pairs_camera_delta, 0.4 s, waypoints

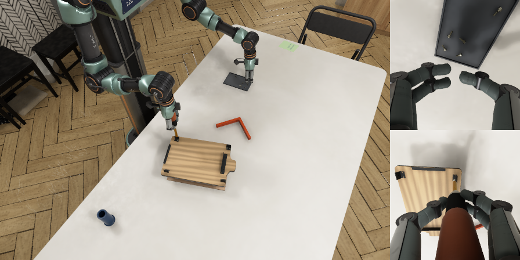R -90 -29 1055, 9 51 86, 10 -86 50, 18, tips 0 -18 145, 12 16 146, -12 18 146. L 303 -279 1417, 16 63 76, 24 -77 60, 11, tips 0 15 130, 12 -14 131, -12 -13 131. Base. Camera 1088, -5 -56 -83

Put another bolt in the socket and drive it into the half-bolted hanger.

R: position x=+0 y=+0 z=+0 rotation rx=+0.4 ry=+0.7 rz=+0.0 grip=-14 thumb thumb_x=+0 thumb_y=+31 thumb_z=-16 index index_x=+0 index_y=-23 index_z=-11 middle middle_x=+0 middle_y=-28 middle_z=-14 | L: position x=+1 y=+11 z=+17 rotation rx=+0.3 ry=+2.4 rz=+3.8 grip=+1 thumb thumb_x=+0 thumb_y=+0 thumb_z=+0 index index_x=+0 index_y=-1 index_z=+1 middle middle_x=+0 middle_y=+0 middle_z=+0 | base forward=+0 left=+0 turn_left=+0.0
